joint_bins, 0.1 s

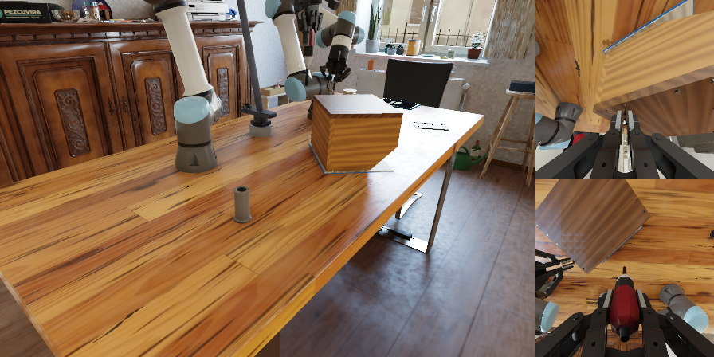R joints 33 -14 91 77 90 30, 304 -103 422, 0 0 -100, 6 -100 0, 31. L joints 18 -29 137 129 62 128, 298 80 244, 14 -54 -83, 97 25 0, 6. Camera 989 -1130 489, -58 69 -43, 76 64 1

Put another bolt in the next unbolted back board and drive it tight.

128 128 128 128 128 128 60 128 128 128 128 128 128 1
